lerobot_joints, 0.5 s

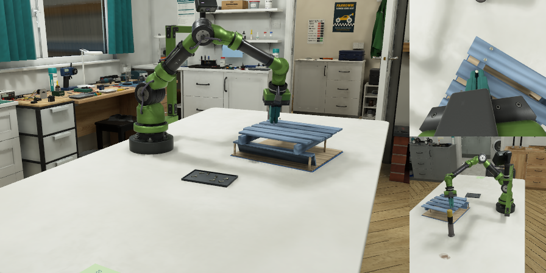R joints 5 41 40 87 -26 70 -108, 411 237 107, -16 28 -95, 88 48 0, 6. Camera 847 -1303 430, -42 88 -24, 90 43 0
{"j1.pos": 5.3, "j2.pos": 41.0, "j3.pos": 39.8, "j4.pos": 87.0, "j5.pos": -25.8, "j6.pos": 70.3, "j7.pos": -107.9, "grip.pos": 6}

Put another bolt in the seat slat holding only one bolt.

{"j1.pos": 5.2, "j2.pos": 41.0, "j3.pos": 39.6, "j4.pos": 87.0, "j5.pos": -26.0, "j6.pos": 70.6, "j7.pos": -107.9, "grip.pos": 22}
